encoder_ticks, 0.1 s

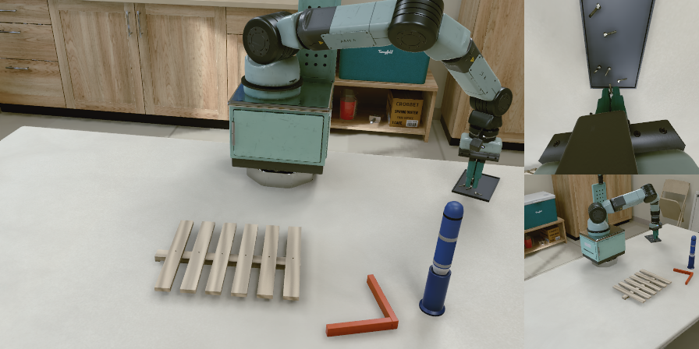R joints -60 72 44 87 -66 51 -39, 41 509 43, 6 -1 -100, 19 98 1, 6. Camera 1276 149 682, -87 -14 -47, -16 99 1
1370,2868,2552,3034,1298,2632,1610,6

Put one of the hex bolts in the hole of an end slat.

1397,2802,2509,3153,1265,2613,1725,0
